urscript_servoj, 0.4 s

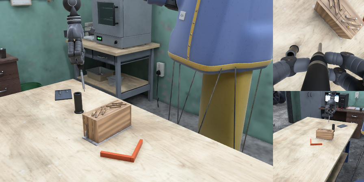R joints 105 32 -100 112 -73 13 106, 700 -38 275, -1 19 -98, 42 89 17, 16, tips 0 -24 159, 15 18 158, -15 11 159. Torso joints 700. Base. Camera 939 1100 593, -39 -85 -37, -91 41 0
servoj([1.8350, 0.5614, -1.7452, 1.9506, -1.2727, 0.2290, 1.8488])
rq_move(229)
set_thumb([0.000, -0.024, 0.159])
set_index([0.015, 0.018, 0.158])
set_middle([-0.015, 0.011, 0.159])
set_torso([0.700])
set_base([0.000, 0.000, 0.0000])

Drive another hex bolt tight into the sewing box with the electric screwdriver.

servoj([1.9003, 0.3104, -1.8135, 1.8548, -1.3019, 0.2605, 1.9709])
rq_move(253)
set_thumb([0.000, -0.011, 0.152])
set_index([0.015, 0.004, 0.152])
set_middle([-0.015, 0.005, 0.156])
set_torso([0.703])
